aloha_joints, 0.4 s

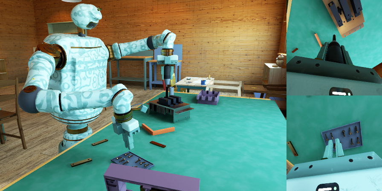R joints 61 51 -58 95 105 -100 2, 514 -276 66, 4 20 -98, 91 -42 -5, 9. L joints 114 35 -95 94 139 -112 25, 522 168 271, 0 0 -100, 94 35 0, 37. Torso joints 279. Base. Camera 880 -937 445, -40 88 -23, 91 41 -1
[1.997, 0.618, -1.665, 1.644, 2.421, -1.963, 0.442, 0.34, 1.065, 0.893, -1.018, 1.658, 1.841, -1.742, 0.036, 0.08, 0.279, 0.000, 0.000, 0.000]

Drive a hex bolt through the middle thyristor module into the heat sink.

[1.962, 0.743, -1.658, 1.658, 2.386, -1.982, 0.342, 0.25, 1.120, 0.865, -1.109, 1.614, 1.775, -1.875, 0.166, 0.09, 0.279, 0.000, 0.000, 0.000]
